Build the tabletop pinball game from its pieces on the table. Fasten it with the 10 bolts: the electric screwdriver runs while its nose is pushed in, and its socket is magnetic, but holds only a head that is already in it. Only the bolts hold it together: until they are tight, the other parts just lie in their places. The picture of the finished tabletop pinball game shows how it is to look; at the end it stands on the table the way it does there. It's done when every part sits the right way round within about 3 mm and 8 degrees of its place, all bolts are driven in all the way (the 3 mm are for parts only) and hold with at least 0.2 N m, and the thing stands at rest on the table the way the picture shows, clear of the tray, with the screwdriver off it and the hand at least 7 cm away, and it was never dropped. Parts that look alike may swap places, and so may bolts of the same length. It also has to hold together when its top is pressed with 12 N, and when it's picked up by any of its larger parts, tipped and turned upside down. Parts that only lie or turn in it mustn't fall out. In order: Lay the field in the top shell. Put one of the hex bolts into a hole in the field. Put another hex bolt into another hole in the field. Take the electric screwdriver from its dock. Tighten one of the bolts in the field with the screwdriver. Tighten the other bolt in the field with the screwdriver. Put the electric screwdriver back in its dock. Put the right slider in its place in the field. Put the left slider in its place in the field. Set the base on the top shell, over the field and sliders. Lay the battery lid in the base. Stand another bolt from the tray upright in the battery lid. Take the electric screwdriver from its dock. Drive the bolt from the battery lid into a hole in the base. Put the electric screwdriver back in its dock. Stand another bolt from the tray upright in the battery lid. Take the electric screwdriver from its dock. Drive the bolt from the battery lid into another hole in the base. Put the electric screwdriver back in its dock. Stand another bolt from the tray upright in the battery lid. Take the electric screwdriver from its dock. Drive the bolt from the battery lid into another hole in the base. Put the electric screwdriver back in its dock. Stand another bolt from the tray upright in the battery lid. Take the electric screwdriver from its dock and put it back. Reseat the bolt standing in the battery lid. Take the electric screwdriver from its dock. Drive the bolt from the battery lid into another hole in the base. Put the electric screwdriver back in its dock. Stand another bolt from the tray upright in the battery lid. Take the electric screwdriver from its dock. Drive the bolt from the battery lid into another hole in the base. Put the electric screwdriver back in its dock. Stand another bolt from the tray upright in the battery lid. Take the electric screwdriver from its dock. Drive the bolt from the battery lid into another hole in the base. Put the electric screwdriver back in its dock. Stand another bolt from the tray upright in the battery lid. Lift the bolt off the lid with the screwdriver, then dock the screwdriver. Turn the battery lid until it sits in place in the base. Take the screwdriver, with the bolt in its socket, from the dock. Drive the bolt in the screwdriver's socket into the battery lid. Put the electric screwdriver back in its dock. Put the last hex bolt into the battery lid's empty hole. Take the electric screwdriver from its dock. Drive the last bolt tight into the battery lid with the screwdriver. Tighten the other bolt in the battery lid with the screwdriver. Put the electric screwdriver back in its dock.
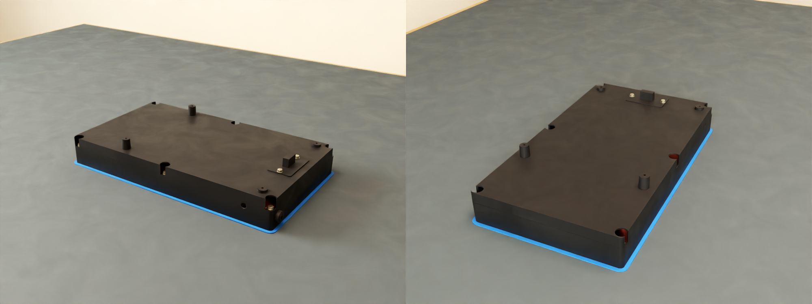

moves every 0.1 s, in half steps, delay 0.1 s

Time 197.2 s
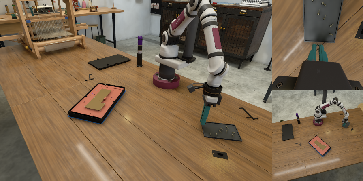C532 R573631390494600497479495402006

R388492485499510538500
R386492491500510536500
R385490497502508535500
R387488501504508536500
R387486501504510536500
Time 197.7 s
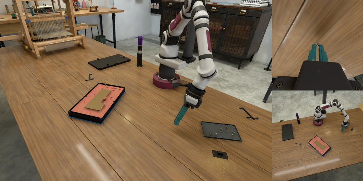C532 R543628387464593498474488404006

R391490502505508534500
R391494507508508533500
R393494511509508531500
R397492512510508532500
R394490518513508531500
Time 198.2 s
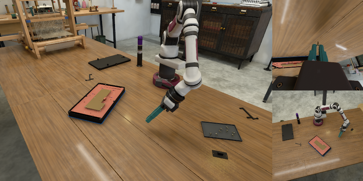C532 R513626389439579508470486406006

R392488521514508530500
R392488521512508529500
R393490524515508528500
R395492529518506527500
R399492531518506527500
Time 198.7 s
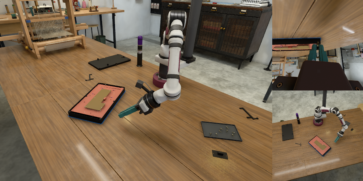C532 R484623394423559523465490407006

R401492535519508525500
R404496538519508523500
R416506536519506521500
R435518530514502516500
R464526518508500511500
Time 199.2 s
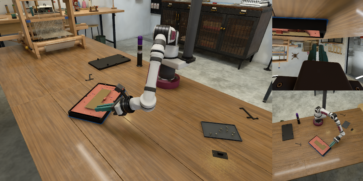C532 R458622404415537537459498409006

R487528507
R497520501
R500508500
hold
hold
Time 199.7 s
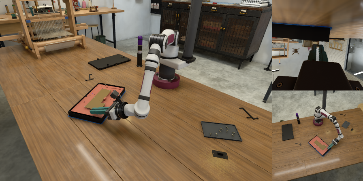C532 R453627406413532539459500409006

hold
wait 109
R501502498
R500508496
R500512496
R499510497
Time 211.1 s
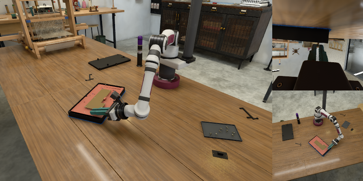C532 R453628406413532539459500409006

R498506499
R498504499
hold
R501500498
hold
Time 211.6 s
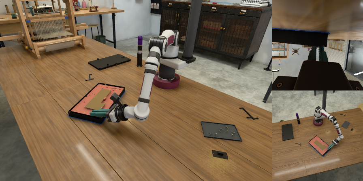C532 R453629406413532539459500409006

R502500501
hold
hold
hold
R498500499
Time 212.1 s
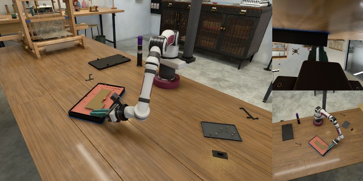C532 R453629406413532539459500409006

R498502499
R500502500
R502504501
hold
hold
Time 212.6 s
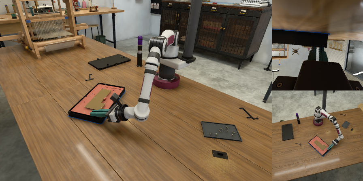C532 R453630406413531539459500409006

hold
hold
hold
hold
R500500500501500498514
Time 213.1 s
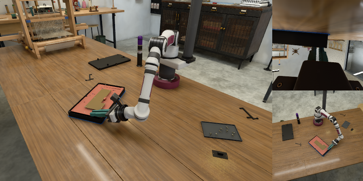C532 R453630406413532539459500409006

R500500500501500498504
hold
hold
hold
hold
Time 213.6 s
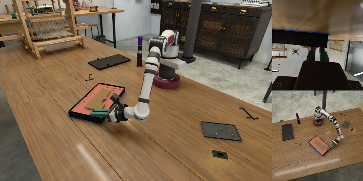C532 R453630406414532539459500409010

hold
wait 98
R505496498
R515486492
R520470492497502501500
R519448498497506501500
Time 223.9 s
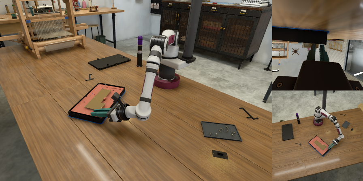C532 R455628405414532539459500409010

R517444524494516499500
R520458566483536498500
R520472596474552498540
R521480608472558497540
R523480608473560500540
